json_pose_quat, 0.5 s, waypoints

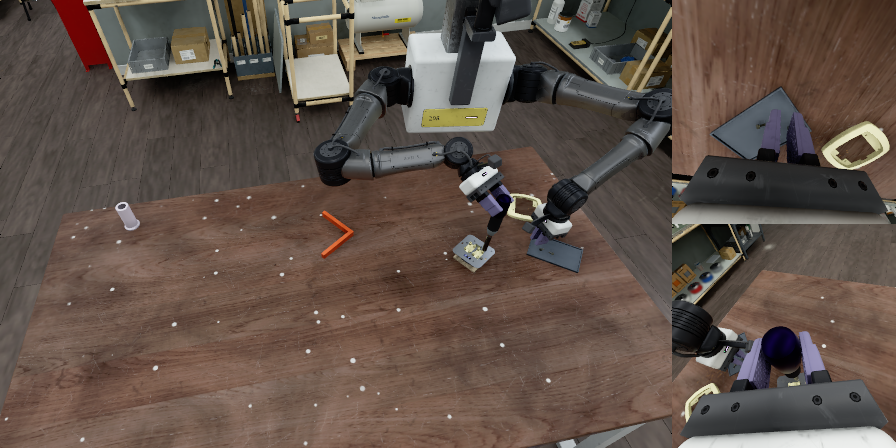R 533 25 1021, 69 58 -43, 64 -77 0, 37. L 482 207 822, 0 -9 -100, -96 -29 2, 12. Base. Camera 1288 -386 1824, -66 -1 -75, 1 100 -2
{"right": {"position": [0.533, 0.025, 1.021], "rotation": [0.184, -0.794, -0.289, -0.502], "gripper": 0.037}, "left": {"position": [0.482, 0.207, 0.822], "rotation": [0.036, 0.802, -0.595, 0.029], "gripper": 0.012}, "base": [0.000, 0.000, 0.000]}

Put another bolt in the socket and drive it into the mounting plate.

{"right": {"position": [0.533, 0.024, 1.022], "rotation": [0.184, -0.793, -0.288, -0.504], "gripper": 0.027}, "left": {"position": [0.481, 0.237, 0.810], "rotation": [-0.041, 0.812, -0.579, -0.056]}}
